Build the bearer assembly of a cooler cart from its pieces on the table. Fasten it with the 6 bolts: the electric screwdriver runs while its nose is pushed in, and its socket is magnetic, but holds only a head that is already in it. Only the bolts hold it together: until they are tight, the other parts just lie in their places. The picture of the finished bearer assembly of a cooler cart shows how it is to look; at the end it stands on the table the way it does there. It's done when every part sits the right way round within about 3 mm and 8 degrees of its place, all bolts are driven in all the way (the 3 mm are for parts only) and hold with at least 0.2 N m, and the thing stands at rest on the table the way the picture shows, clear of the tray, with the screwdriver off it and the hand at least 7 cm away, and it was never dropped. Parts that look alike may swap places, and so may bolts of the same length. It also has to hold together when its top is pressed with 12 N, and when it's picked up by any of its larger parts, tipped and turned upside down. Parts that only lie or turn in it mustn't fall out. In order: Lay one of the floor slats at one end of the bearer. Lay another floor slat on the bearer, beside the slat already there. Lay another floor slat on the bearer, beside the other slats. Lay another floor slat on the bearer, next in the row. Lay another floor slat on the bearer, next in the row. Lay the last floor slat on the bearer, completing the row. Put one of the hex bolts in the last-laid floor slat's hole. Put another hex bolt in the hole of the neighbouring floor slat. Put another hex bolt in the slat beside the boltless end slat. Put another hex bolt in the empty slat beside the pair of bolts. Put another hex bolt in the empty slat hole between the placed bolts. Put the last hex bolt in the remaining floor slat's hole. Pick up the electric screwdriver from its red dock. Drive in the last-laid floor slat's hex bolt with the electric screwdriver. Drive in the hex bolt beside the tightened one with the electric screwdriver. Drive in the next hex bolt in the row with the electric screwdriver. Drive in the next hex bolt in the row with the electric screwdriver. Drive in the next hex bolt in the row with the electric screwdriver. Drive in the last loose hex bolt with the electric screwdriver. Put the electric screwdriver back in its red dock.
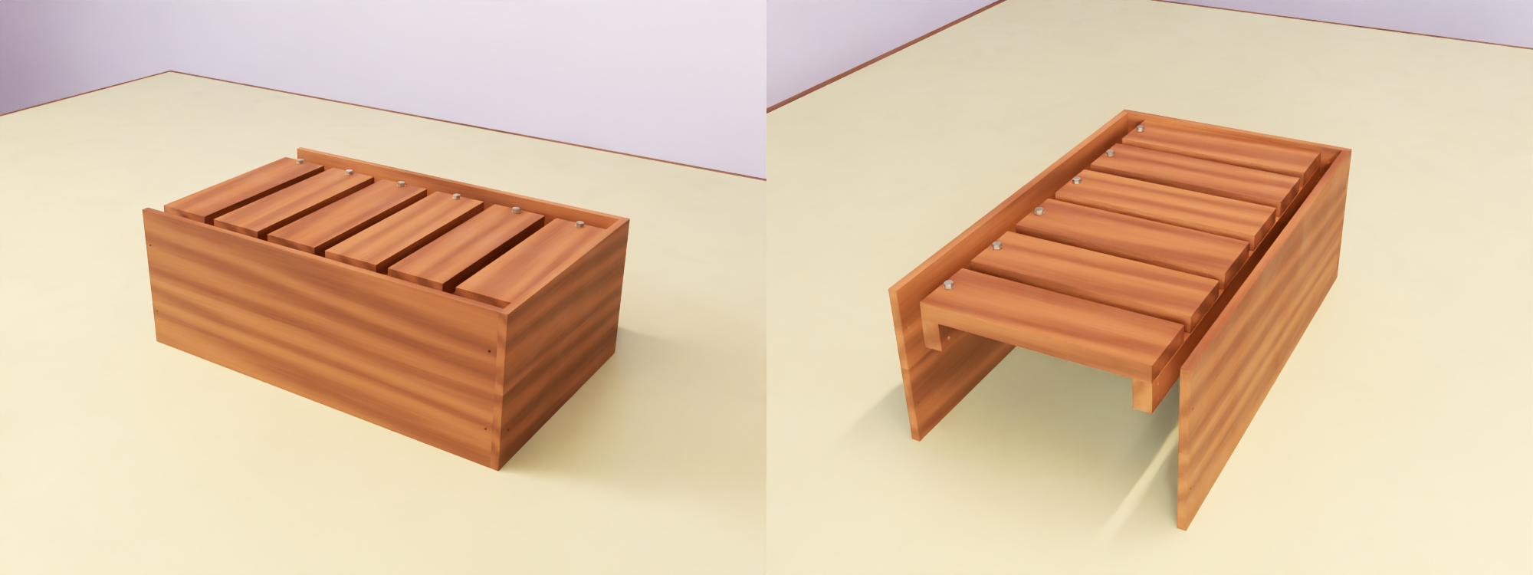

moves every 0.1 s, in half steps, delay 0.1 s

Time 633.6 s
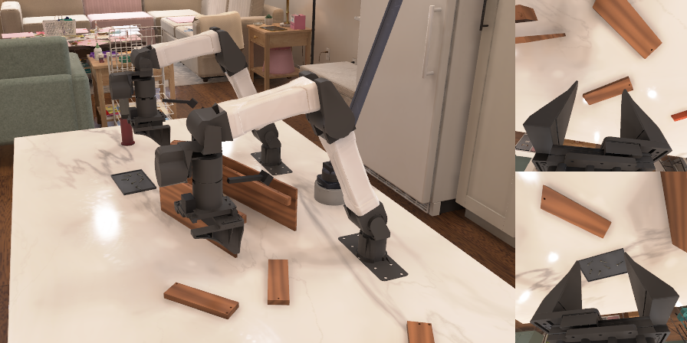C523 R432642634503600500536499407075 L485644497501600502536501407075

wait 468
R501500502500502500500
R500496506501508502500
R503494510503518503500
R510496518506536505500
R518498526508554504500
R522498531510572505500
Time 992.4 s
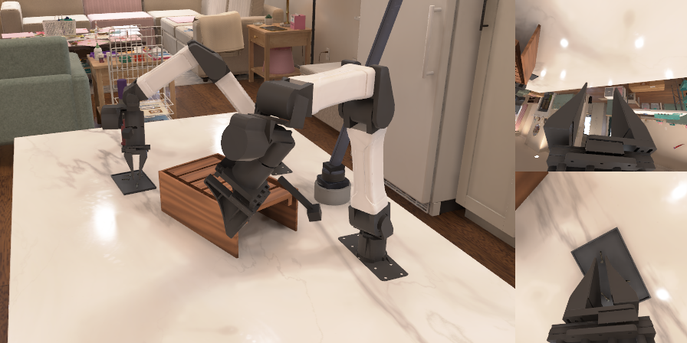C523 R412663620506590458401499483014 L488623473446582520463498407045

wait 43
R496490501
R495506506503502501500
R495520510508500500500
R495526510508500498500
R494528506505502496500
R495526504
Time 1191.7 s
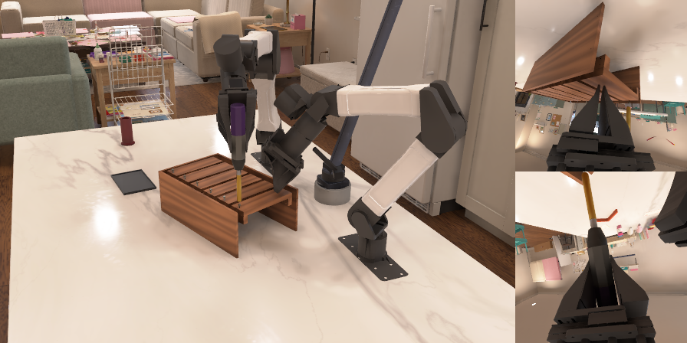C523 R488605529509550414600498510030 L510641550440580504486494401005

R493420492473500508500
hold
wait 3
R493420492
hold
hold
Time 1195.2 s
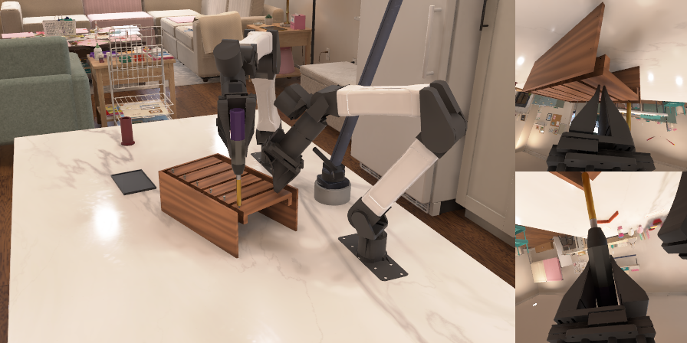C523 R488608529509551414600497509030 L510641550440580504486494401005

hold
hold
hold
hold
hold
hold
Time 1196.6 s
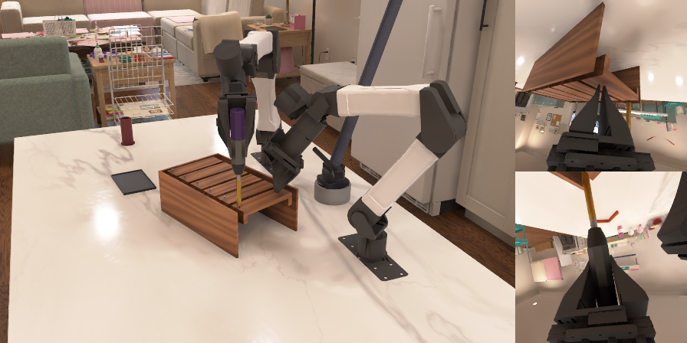C523 R488608529509550414600498509030 L510641550440580504486494401005

hold
hold
hold
hold
hold
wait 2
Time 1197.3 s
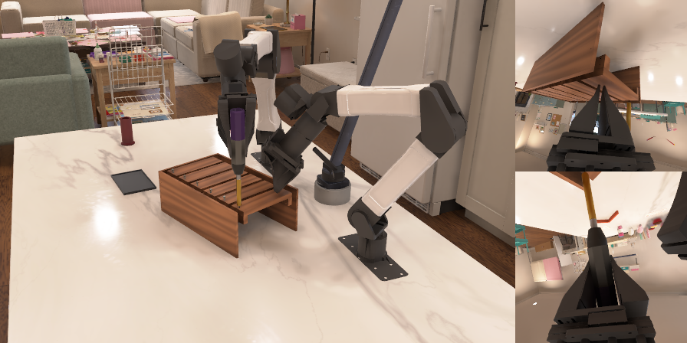C523 R488608529509550414600498509030 L510641550440580504486494401005

hold
hold
hold
hold
hold
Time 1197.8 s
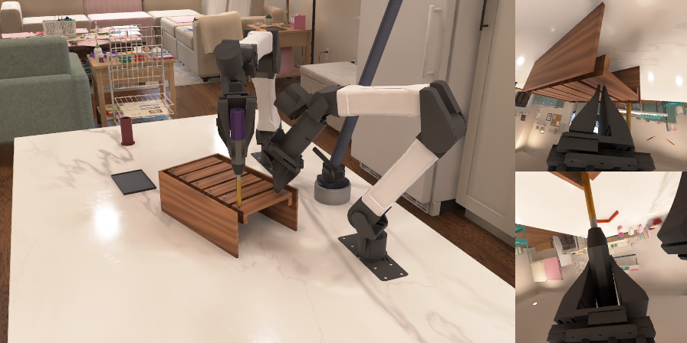C523 R488608529509550414600498509030 L510641550440580504486494401005

hold
hold
hold
R501482502496500501500
R507526508510498499500
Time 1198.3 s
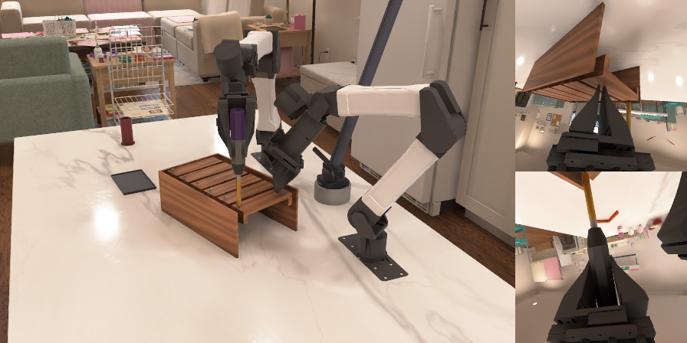C523 R488608529510550414600498510030 L510641550440580504486494401005

R508568520524498497500
R510600532536498495500
R510620541544500493500
R509622543
R509622543
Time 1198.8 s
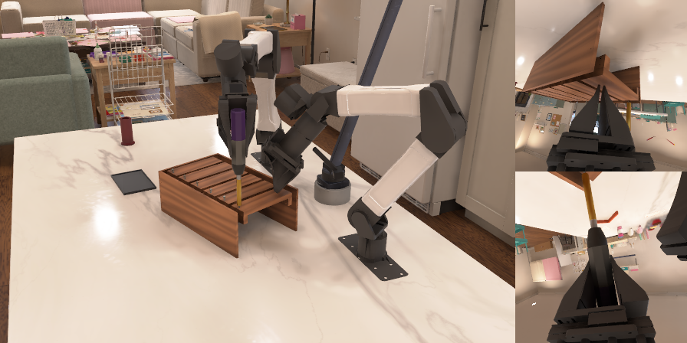C523 R489609529510551415599498510030 L510641550440580504486494401005

hold
hold
hold
hold
R510618545
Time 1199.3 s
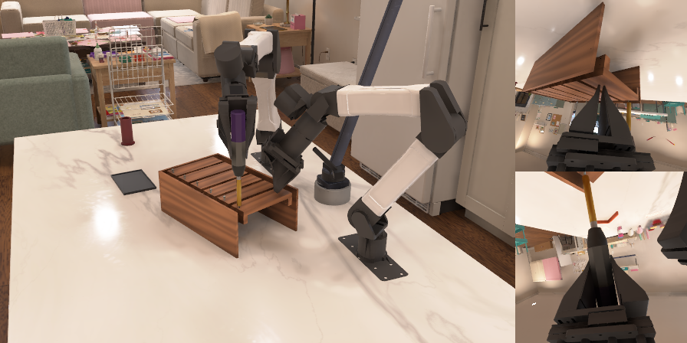C523 R489610529510551415599498511030 L510641550440580504486494401005

hold
hold
hold
hold
R507618544
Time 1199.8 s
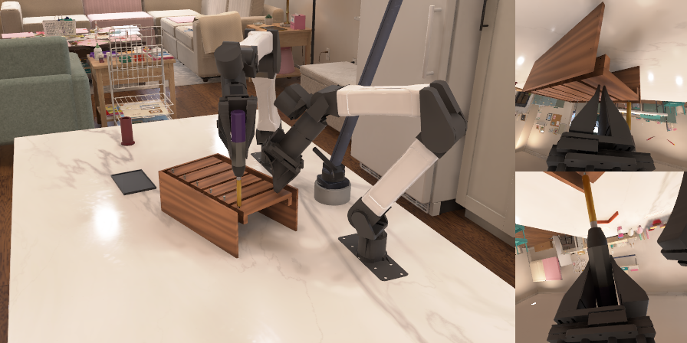C523 R489610529510551415599498511030 L510641550440580504486494401005

hold
R512618545
hold
hold
R508618546
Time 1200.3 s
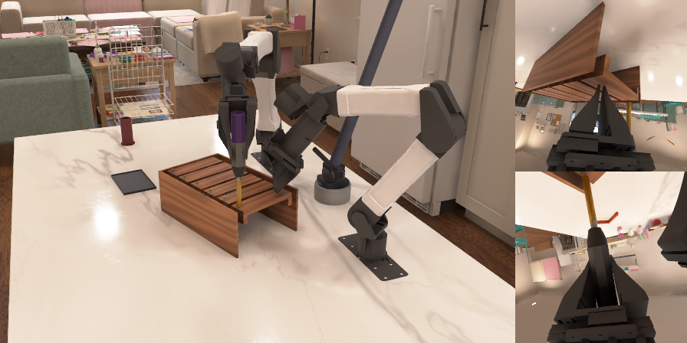C523 R489610529510551415599498511030 L510641550440580504486494401005

hold
R512618545545500490500
hold
hold
hold
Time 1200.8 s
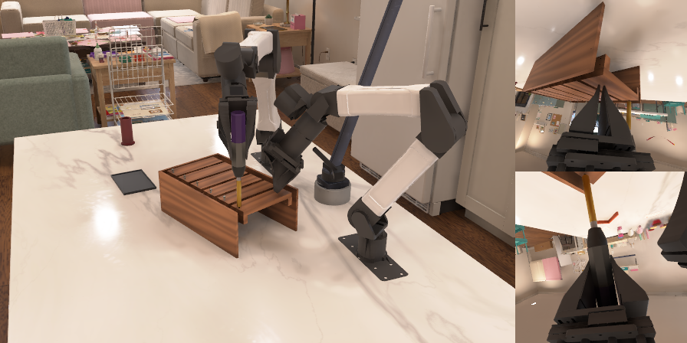C523 R489610529510551415599498511030 L510641550440580504486494401005

hold
hold
R510618545
R510620545
hold
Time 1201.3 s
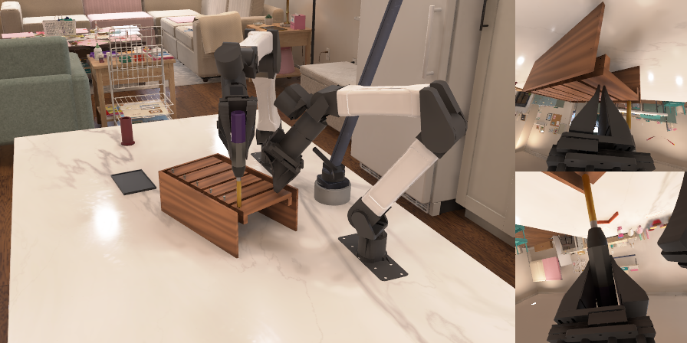C523 R489610529510551415599498511030 L510641550440580504486494401005

hold
hold
hold
hold
hold
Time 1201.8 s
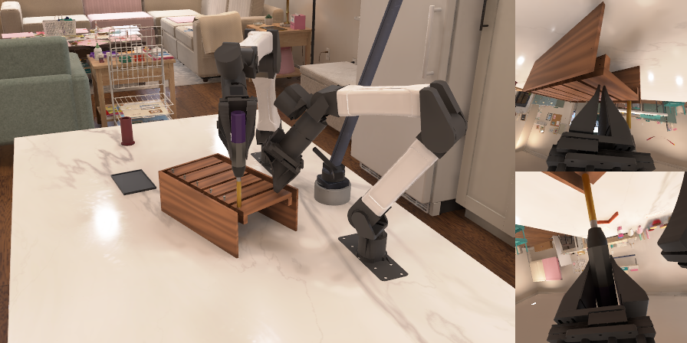C523 R489610529510551415599498511030 L510641550440580504486494401005

R510622545
hold
hold
hold
hold
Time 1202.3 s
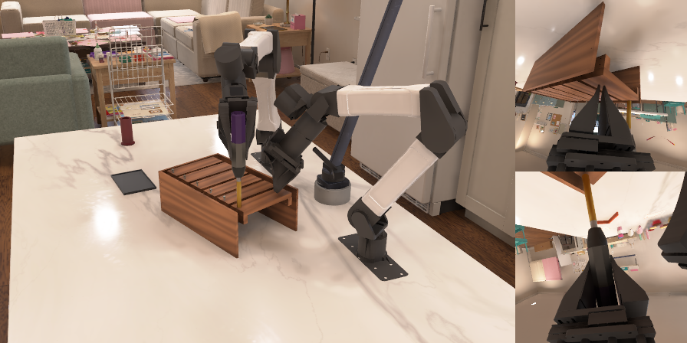C523 R489611529510551415599498511030 L510641550440580504486494401005

R510622545
hold
hold
hold
R510622545
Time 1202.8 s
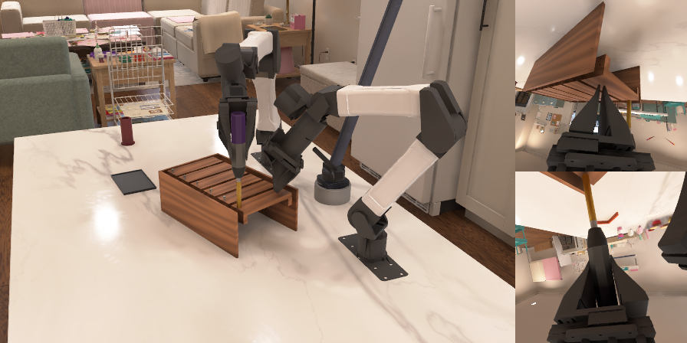C523 R489611529510551415599498511030 L510641550439580504486494401005

hold
hold
hold
hold
R510622545
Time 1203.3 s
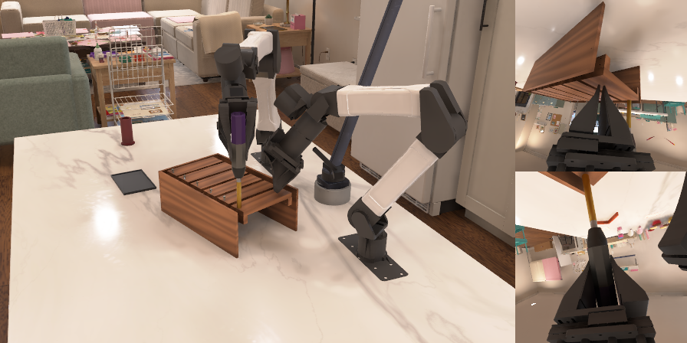C523 R489611529510551415599498511030 L509641550439580504486494401005

hold
hold
hold
hold
hold
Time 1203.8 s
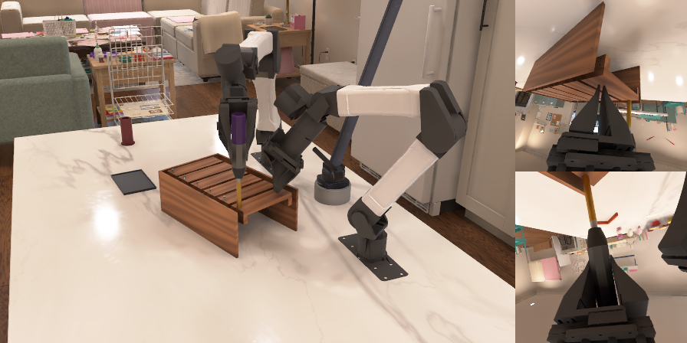C523 R489611529510551415599499511030 L509641550439580504486494401005

hold
hold
hold
hold
hold
hold
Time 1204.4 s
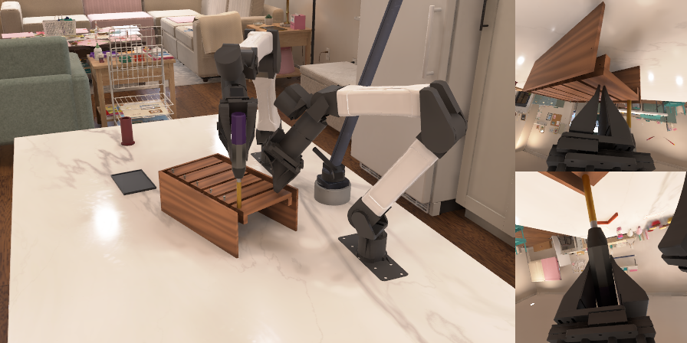C523 R489611529510551415599499511030 L509641550439579504486494401005

hold
hold
hold
hold
hold
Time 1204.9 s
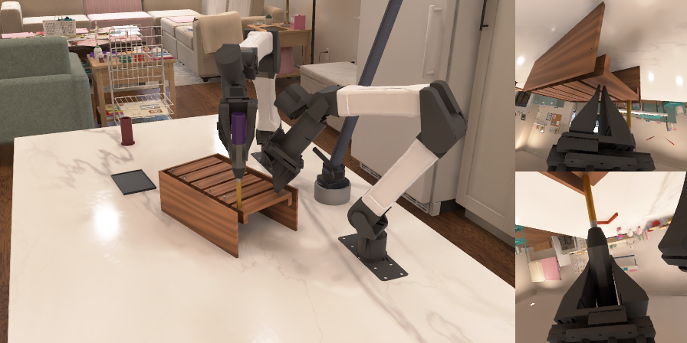C523 R489611529510551415599499511030 L509641550439579504486494401005

hold
hold
hold
hold
hold
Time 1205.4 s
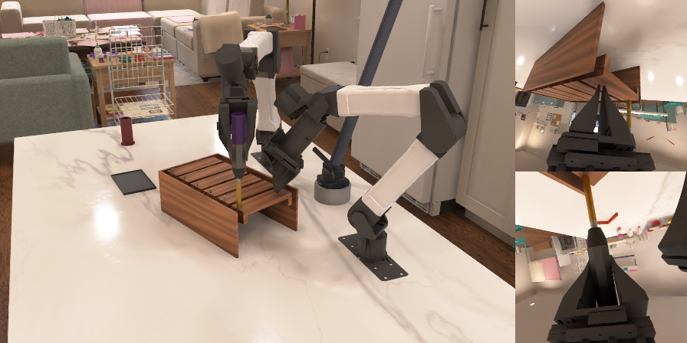C523 R489611529510551415599499511030 L509641550439579504486494401005

hold
hold
hold
hold
hold
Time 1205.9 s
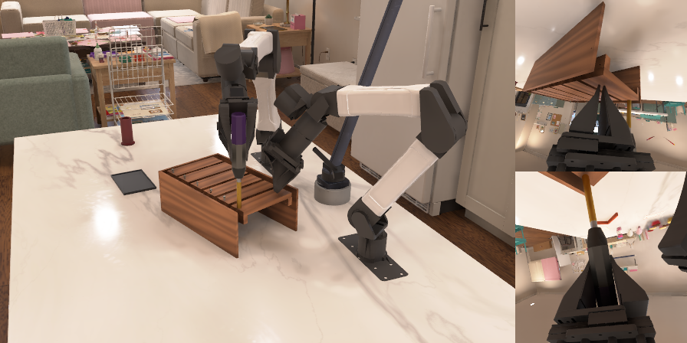C523 R489611529510551415599499511030 L509641550439579504486494401005

hold
hold
hold
hold
hold
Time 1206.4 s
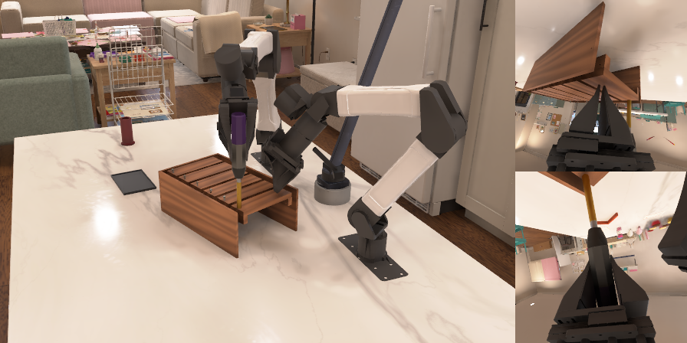C523 R489611529510551415599499511030 L509641550439579504486494401005

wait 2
R505598536537500491500
R498552515519494494500
R499490496497488499500
R497416478472488504500
R497372470459492509500
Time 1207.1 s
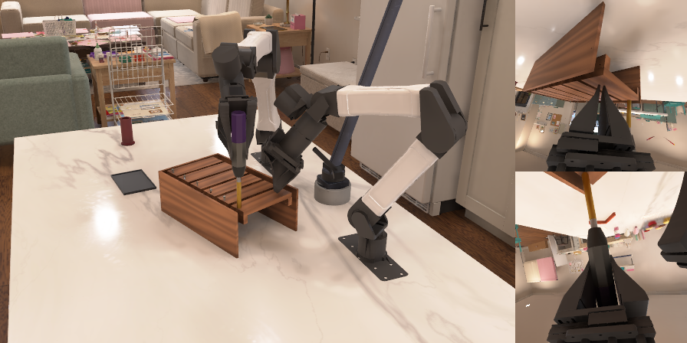C523 R488609529514549414599498515030 L509641550439579504486494401005

R499370469457494509500
R497400476467496508500
R498438488483498505500
R500454494490498503500
R494466495494498502500
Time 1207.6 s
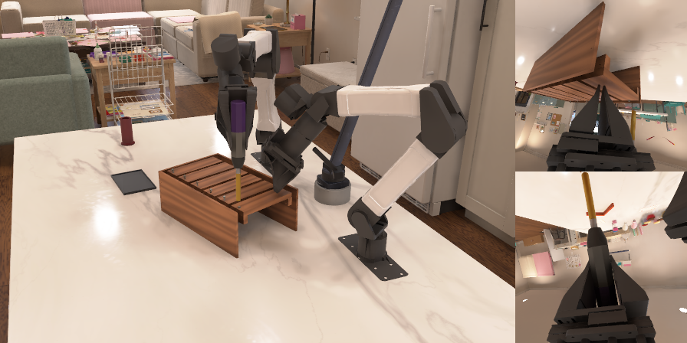C523 R488604528515546413599499516030 L509641550439579504486494401005

R497468490492498502500
hold
hold
hold
R495450483
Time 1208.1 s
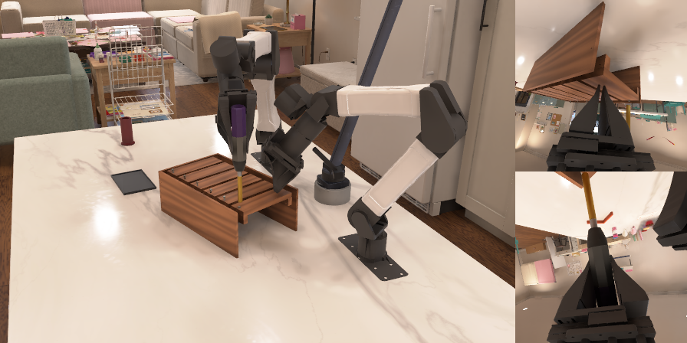C523 R489606529515551415599497516030 L509641550439579504486494401005

hold
hold
hold
hold
hold
hold
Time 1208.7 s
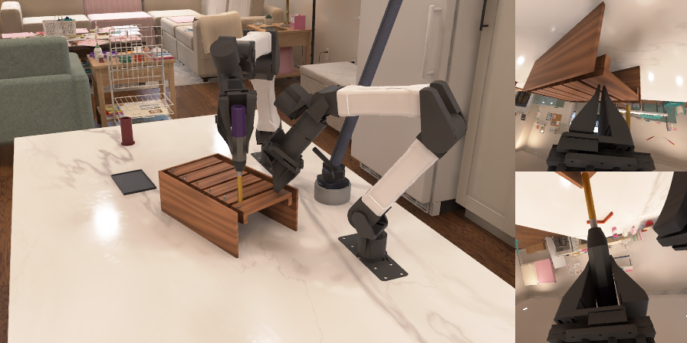C523 R489606529515551415599497516030 L509641550439579504486494401005

hold
hold
hold
hold
hold
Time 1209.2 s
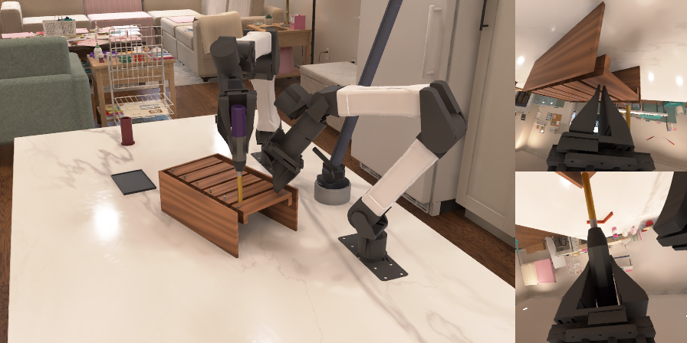C523 R489606529515551415599497516030 L509641550439579504486494401005

hold
hold
hold
hold
hold
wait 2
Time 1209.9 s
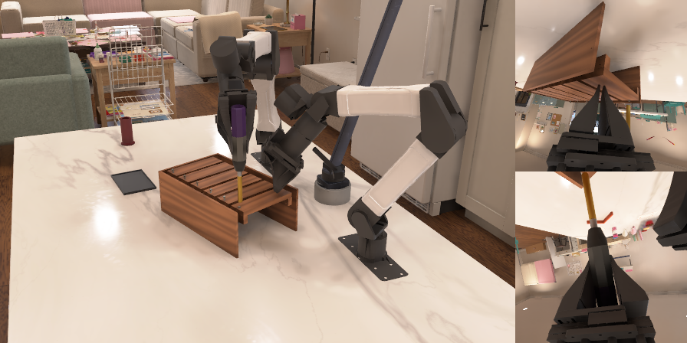C523 R489606529515551415599497516030 L509641550439579504486494401005

hold
hold
hold
hold
hold
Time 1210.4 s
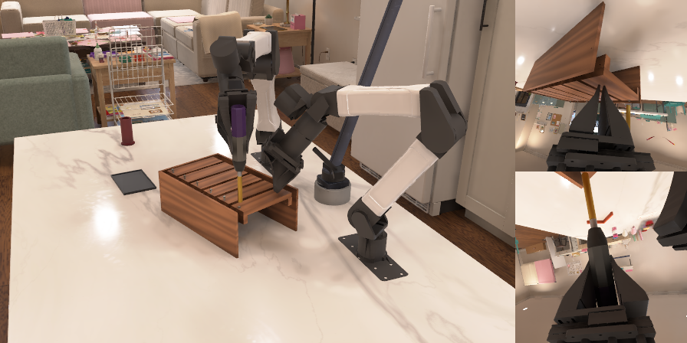C523 R489606529515551415599497516030 L509641550439579504486494401005

hold
hold
hold
hold
hold
hold
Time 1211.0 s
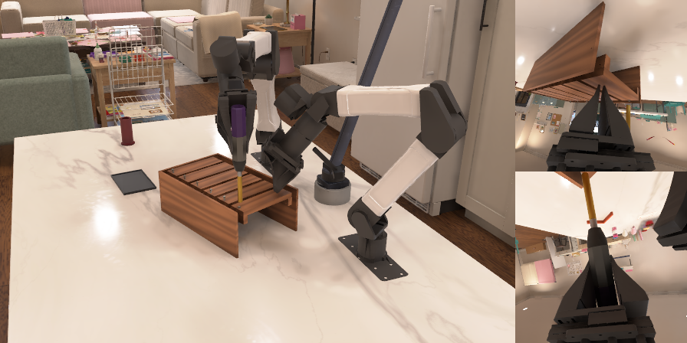C523 R489606529515551415599497516030 L509641550439579504486494401005

hold
hold
hold
hold
hold
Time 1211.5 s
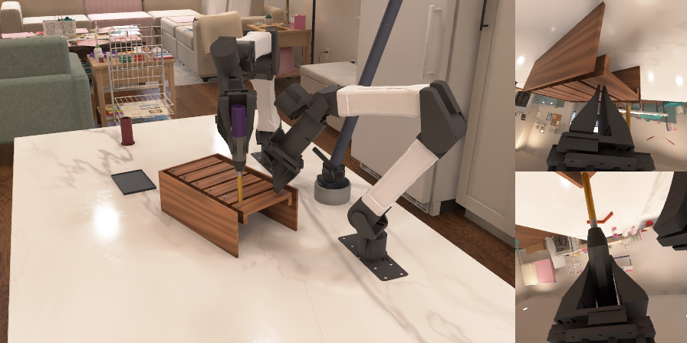C523 R489606529515551415599497516030 L509641550439579504486494401005

hold
hold
hold
hold
hold
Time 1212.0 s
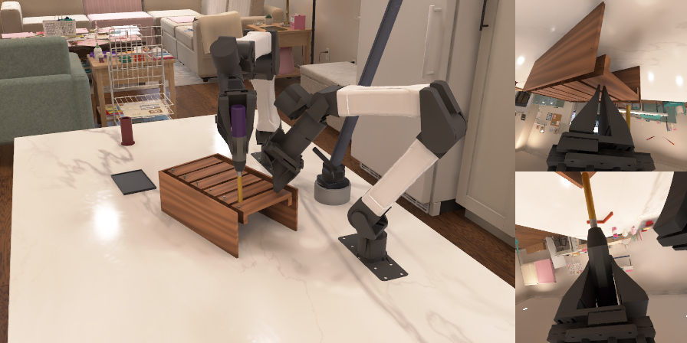C523 R489606529515551415599497516030 L509641550439579504486494401005

hold
hold
hold
hold
hold
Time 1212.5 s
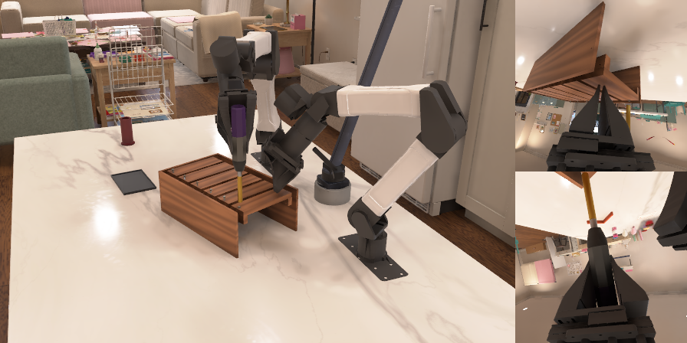C523 R489606529515551415599497516030 L509641550439579504486494401005

R495448485
R498438492480502504500
R500430500478508505500
R489424505476516505500
R478416511475526506500
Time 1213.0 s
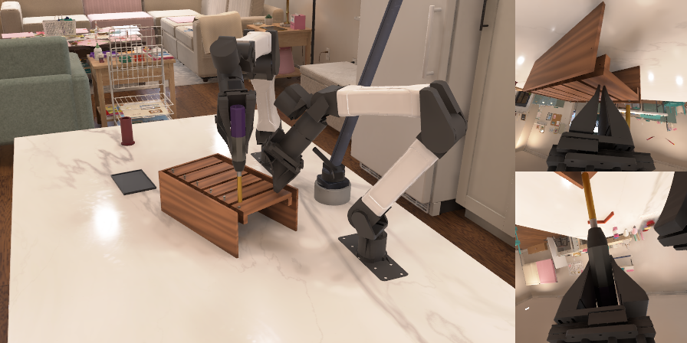C523 R488607530512551415599497513030 L509641550439579504486494401005

R468406518473536506500
R463402524471542507500
R465406523470540505500
R473414515470532505500
R485424505472520504500
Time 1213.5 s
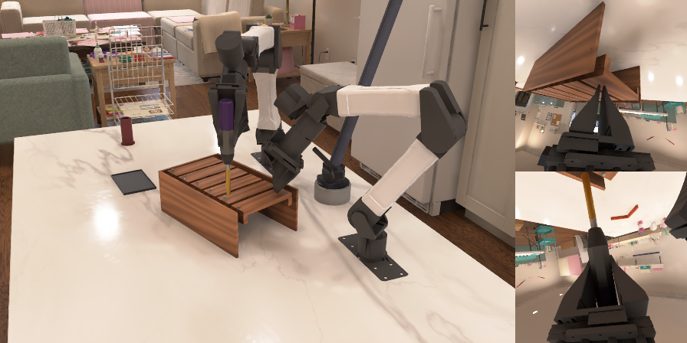C523 R480604537486551415598498482030 L509641550439579504486494401005

R493430498475510506500
R498432492475504506500
hold
hold
hold
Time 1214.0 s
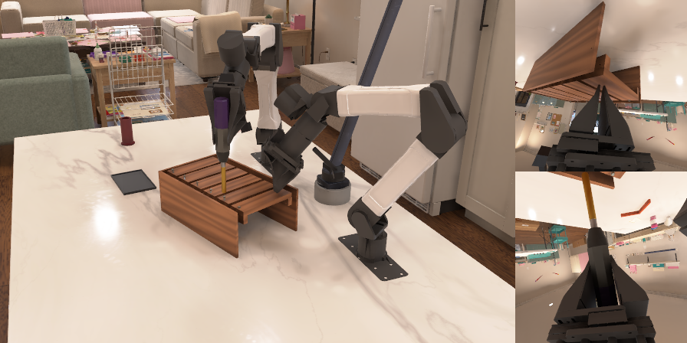C523 R478605539480551416597498476030 L509641550439579504486494401005

hold
hold
hold
hold
hold
hold
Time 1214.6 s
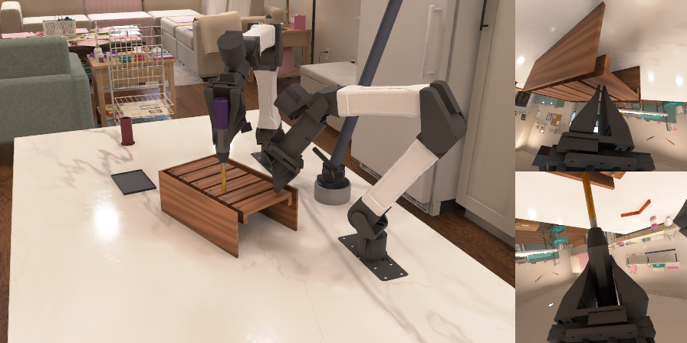C523 R478605539480551416597498476030 L509641550439579504486494401005

hold
hold
hold
hold
hold
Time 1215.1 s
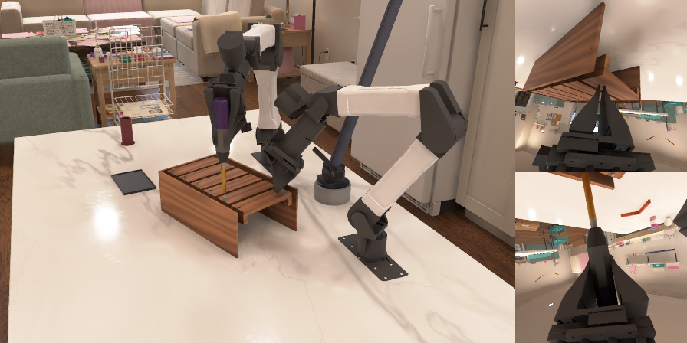C523 R478605539480551416597498476030 L509641550439579504486494401005

hold
hold
hold
hold
hold
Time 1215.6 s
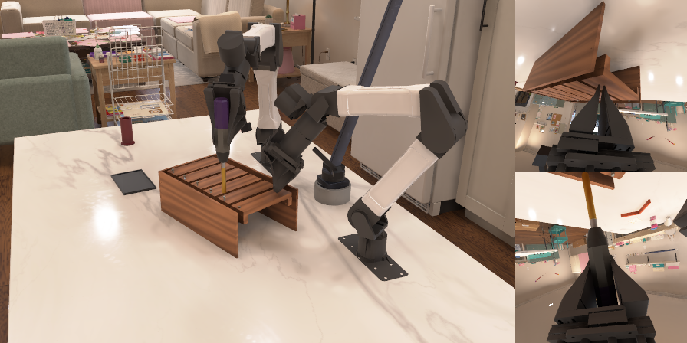C523 R478605539480551416597498476030 L509641550439579504486494401005

hold
hold
hold
hold
hold
